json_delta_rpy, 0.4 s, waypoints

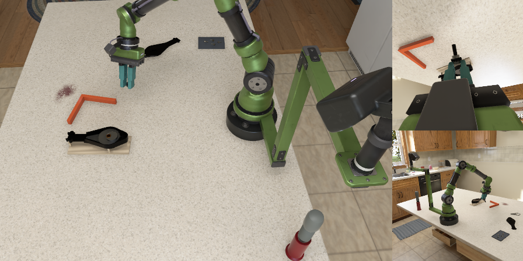R 409 -89 127, 14 36 -92, -93 36 0, 16. Camera 249 765 891, -5 -64 -77, -100 8 0

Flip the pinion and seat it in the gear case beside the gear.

{"arm": {"position": {"x": 8.5, "y": 77.1, "z": 8.1}, "rotation": {"roll": 25.5, "pitch": -8.8, "yaw": 8.4}, "grip": 0.00}}
